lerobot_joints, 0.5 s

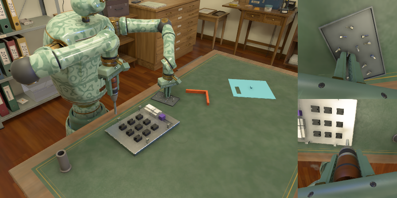R joints 130 58 -97 120 -110 119 22, 429 -250 267, 0 0 -100, 0 -100 0, 38. L joints 106 33 -118 100 -113 75 6, 506 164 15, 0 0 -100, -63 -78 0, 7. Torso joints 231. Base. Camera 930 -903 775, -38 73 -57, 89 45 -1
{"right_j1.pos": 130.1, "right_j2.pos": 57.6, "right_j3.pos": -97.3, "right_j4.pos": 119.8, "right_j5.pos": -110.0, "right_j6.pos": 119.1, "right_j7.pos": 22.3, "right_grip.pos": 34, "left_j1.pos": 106.3, "left_j2.pos": 32.7, "left_j3.pos": -118.0, "left_j4.pos": 99.5, "left_j5.pos": -112.5, "left_j6.pos": 75.4, "left_j7.pos": 6.2, "left_grip.pos": 6, "t1.pos": 230.7, "forward.pos": 0.0, "left.pos": 0.0, "turn_left.pos": 0.0}

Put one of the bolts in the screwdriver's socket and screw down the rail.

{"right_j1.pos": 130.2, "right_j2.pos": 57.6, "right_j3.pos": -97.3, "right_j4.pos": 119.8, "right_j5.pos": -109.9, "right_j6.pos": 119.2, "right_j7.pos": 22.2, "right_grip.pos": 25, "left_j1.pos": 106.3, "left_j2.pos": 32.7, "left_j3.pos": -118.0, "left_j4.pos": 99.5, "left_j5.pos": -112.5, "left_j6.pos": 75.4, "left_j7.pos": 6.1, "left_grip.pos": 0, "t1.pos": 230.8, "forward.pos": 0.0, "left.pos": 0.0, "turn_left.pos": 0.0}
